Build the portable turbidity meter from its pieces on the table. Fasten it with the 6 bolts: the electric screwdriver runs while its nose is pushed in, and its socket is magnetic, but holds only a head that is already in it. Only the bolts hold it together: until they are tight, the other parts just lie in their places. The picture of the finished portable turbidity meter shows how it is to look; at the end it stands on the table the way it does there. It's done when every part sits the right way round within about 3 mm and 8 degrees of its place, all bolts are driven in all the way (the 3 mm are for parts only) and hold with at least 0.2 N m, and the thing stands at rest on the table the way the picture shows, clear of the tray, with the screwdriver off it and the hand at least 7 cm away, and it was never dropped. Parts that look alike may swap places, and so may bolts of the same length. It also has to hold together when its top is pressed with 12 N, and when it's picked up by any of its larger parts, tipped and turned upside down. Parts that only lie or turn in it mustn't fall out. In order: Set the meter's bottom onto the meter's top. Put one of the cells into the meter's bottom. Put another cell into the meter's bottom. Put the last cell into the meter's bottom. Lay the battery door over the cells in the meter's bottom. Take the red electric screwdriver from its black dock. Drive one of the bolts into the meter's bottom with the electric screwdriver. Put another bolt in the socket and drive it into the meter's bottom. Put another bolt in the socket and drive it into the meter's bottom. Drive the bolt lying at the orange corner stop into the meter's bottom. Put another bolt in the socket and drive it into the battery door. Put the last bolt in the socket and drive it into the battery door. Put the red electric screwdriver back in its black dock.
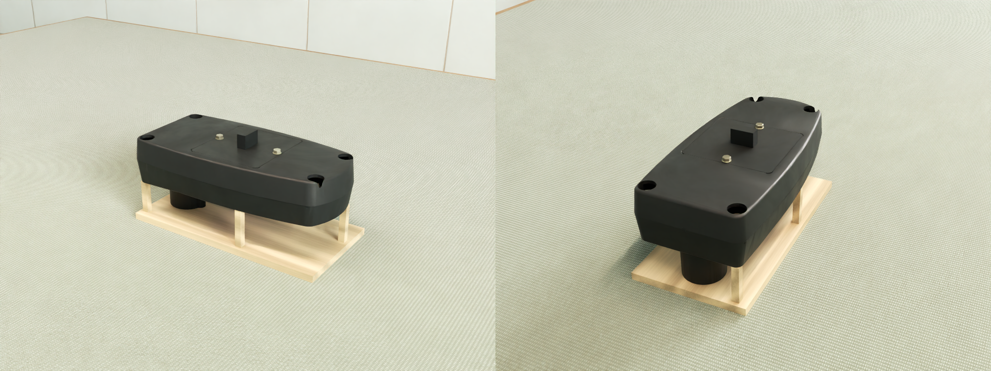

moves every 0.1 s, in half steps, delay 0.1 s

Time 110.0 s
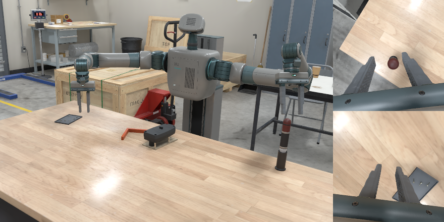C517 R385655734501600503400501495034e384596817 L639609611504594466400501492063e675591694

R373510565501526502500
R378514561501524502500
R393524556501522502500
R427538538
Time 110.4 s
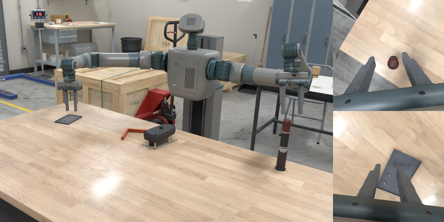C517 R365658743501600503400501509038e384597824 L639609611504594466400501492063e675591694

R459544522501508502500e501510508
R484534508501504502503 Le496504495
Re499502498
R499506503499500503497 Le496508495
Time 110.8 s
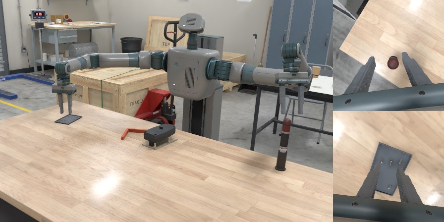C517 R360664746501600504401500513041e384599825 L639609611504594466400501492063e675592694

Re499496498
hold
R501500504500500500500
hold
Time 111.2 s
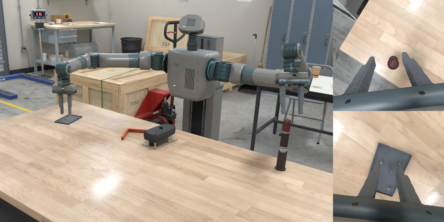C517 R360664746500600503401499513036e384598826 L639609611504594466400501492063e675592694

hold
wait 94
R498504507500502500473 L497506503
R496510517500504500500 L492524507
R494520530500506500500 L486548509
